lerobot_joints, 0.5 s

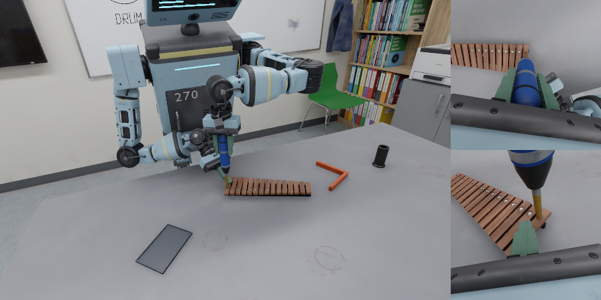R joints 26 16 -66 120 -30 -70 -130, 360 23 43, 77 28 -58, 34 -94 0, 0. L joints 106 16 -88 109 85 -92 58, 390 6 194, 0 0 -100, -57 -82 0, 34. Torso joints 449. Base. Camera 1058 -186 585, -84 25 -49, 32 95 -7
{"right_j1.pos": 26.2, "right_j2.pos": 15.8, "right_j3.pos": -65.6, "right_j4.pos": 120.1, "right_j5.pos": -29.9, "right_j6.pos": -70.3, "right_j7.pos": -129.6, "right_grip.pos": 0, "left_j1.pos": 106.2, "left_j2.pos": 15.9, "left_j3.pos": -88.5, "left_j4.pos": 109.3, "left_j5.pos": 84.9, "left_j6.pos": -91.7, "left_j7.pos": 58.4, "left_grip.pos": 31, "t1.pos": 448.8, "forward.pos": 0.0, "left.pos": 0.0, "turn_left.pos": 0.0}

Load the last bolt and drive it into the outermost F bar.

{"right_j1.pos": 26.3, "right_j2.pos": 15.8, "right_j3.pos": -65.5, "right_j4.pos": 119.6, "right_j5.pos": -29.3, "right_j6.pos": -70.5, "right_j7.pos": -129.7, "right_grip.pos": 0, "left_j1.pos": 105.5, "left_j2.pos": 15.7, "left_j3.pos": -89.0, "left_j4.pos": 108.7, "left_j5.pos": 84.4, "left_j6.pos": -91.3, "left_j7.pos": 58.1, "left_grip.pos": 18, "t1.pos": 448.4, "forward.pos": -0.1, "left.pos": 0.0, "turn_left.pos": 0.0}
